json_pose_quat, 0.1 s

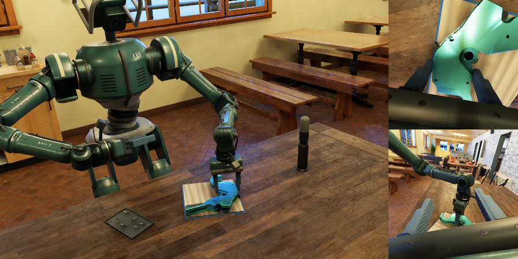R 413 -45 287, 0 100 0, 94 0 34, 73. L 478 209 38, 2 0 -100, -41 -91 -1, 68. Base. Camera 1382 -381 740, -81 43 -39, 49 87 -7
{"right": {"position": [0.413, -0.045, 0.287], "rotation": [0.406, -0.404, -0.578, -0.581], "gripper": 0.073}, "left": {"position": [0.478, 0.209, 0.038], "rotation": [0.003, -0.978, 0.208, -0.010], "gripper": 0.068}, "base": [0.000, 0.000, 0.000]}

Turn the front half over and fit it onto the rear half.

{"left": {"position": [0.479, 0.209, 0.036], "rotation": [0.004, -0.978, 0.208, -0.007], "gripper": 0.058}}
